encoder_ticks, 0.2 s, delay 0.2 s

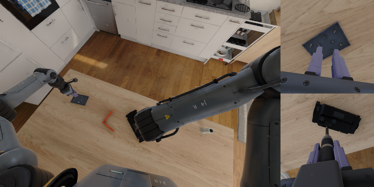R joints 111 3 -111 133 -61 3 58, 244 -11 293, -1 0 -100, 36 93 0, 30. L joints 63 68 -91 63 -63 1 -141, 414 619 111, -3 3 -100, -72 -69 0, 24. Torso joints 677. Base. Head 10 68. Camera 216 10 865, 37 7 -93, 18 -98 0
3311,2087,787,3562,1349,2084,2705,30,2765,2825,1009,2759,1329,2063,439,24,677,0,0,2048,2163,2821

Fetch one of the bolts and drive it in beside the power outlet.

3312,2087,788,3562,1349,2085,2705,1,2733,2731,961,2702,1360,1999,385,11,678,0,0,2048,2165,2821
